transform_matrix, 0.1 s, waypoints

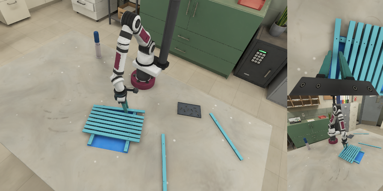R 280 63 25, -10 18 -98, 88 48 0, 23. Camera 809 436 902, -59 -30 -75, -54 84 9
matrix: -0.468 0.878 -0.099 0.280 0.859 0.478 0.183 0.063 0.208 0.000 -0.978 0.025; gripper: 0.023

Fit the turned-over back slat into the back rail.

matrix: -0.467 0.879 -0.094 0.280 0.860 0.476 0.182 0.063 0.205 0.004 -0.979 0.024; gripper: 0.026
